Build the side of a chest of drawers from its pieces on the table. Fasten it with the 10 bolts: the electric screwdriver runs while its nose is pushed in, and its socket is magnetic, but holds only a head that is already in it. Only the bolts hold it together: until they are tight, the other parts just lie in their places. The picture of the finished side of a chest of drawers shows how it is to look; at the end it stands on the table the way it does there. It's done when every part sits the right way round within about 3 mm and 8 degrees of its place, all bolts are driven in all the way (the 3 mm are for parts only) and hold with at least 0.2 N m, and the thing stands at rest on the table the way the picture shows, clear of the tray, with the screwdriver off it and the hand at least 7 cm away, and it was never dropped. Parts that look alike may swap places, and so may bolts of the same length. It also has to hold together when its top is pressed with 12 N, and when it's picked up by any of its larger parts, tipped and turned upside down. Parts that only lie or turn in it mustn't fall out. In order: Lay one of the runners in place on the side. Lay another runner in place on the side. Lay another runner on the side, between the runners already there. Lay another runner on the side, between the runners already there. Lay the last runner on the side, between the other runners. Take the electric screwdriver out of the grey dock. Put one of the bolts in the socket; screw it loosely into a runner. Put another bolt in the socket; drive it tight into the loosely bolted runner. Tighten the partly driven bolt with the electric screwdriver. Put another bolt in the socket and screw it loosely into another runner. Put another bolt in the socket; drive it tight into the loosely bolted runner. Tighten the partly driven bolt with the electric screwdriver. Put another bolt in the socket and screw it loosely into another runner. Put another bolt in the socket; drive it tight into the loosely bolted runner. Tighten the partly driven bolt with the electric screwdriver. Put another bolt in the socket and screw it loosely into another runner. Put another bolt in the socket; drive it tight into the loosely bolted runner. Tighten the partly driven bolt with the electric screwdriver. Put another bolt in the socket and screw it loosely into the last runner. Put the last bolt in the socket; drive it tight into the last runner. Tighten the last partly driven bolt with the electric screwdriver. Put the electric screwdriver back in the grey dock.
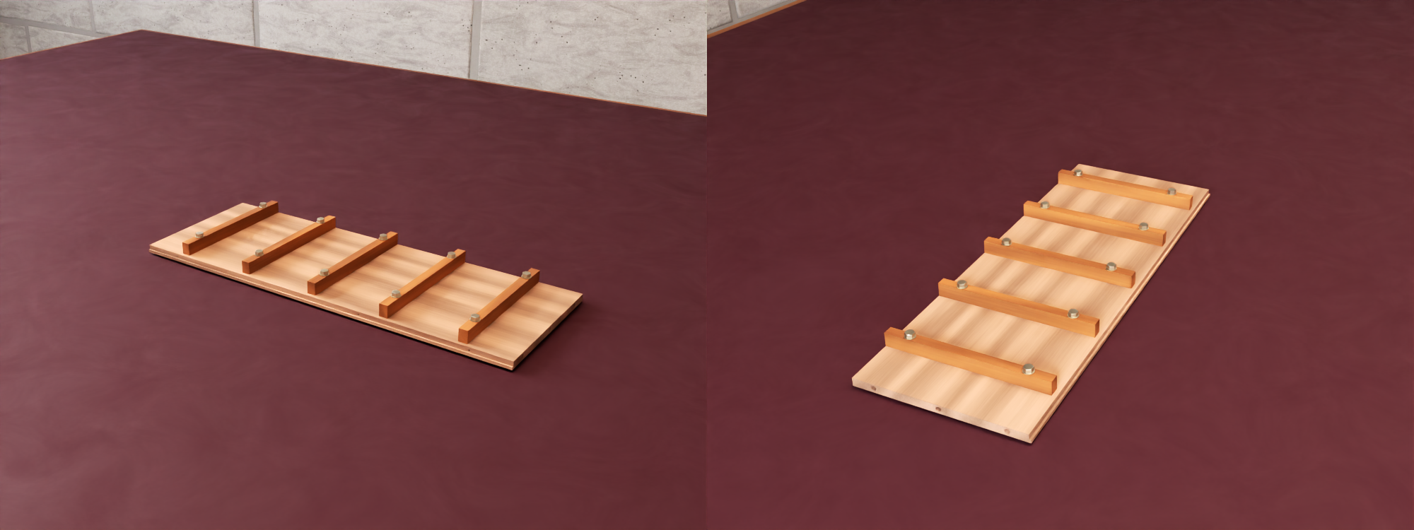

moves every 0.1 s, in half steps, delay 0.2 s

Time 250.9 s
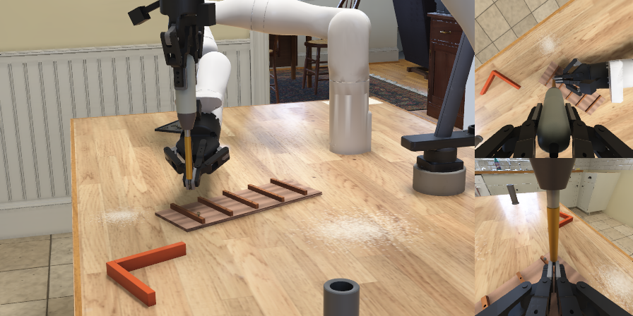C515 R474596561489544411401500512002e462519697 L473548557500600500535500593036e543452525

L500496500502530499500
L499496498502530499500
L500498500500532500500
L500496500500532500500
L500496500500532500500
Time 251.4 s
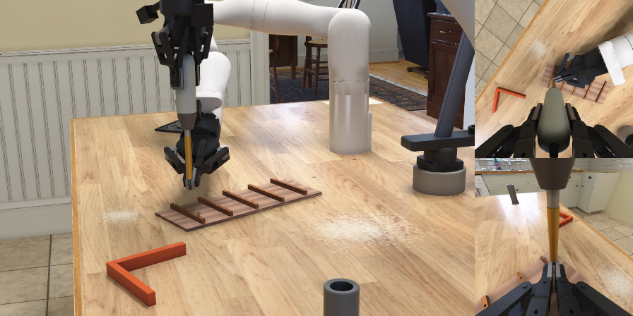C515 R474596561489544411401500512002e463519697 L473548557500600500561500579036e543452523

L500496500502532499500
L501496502500532500500
L500496500500530500500
L500498500502514499500
L499498498502494499500
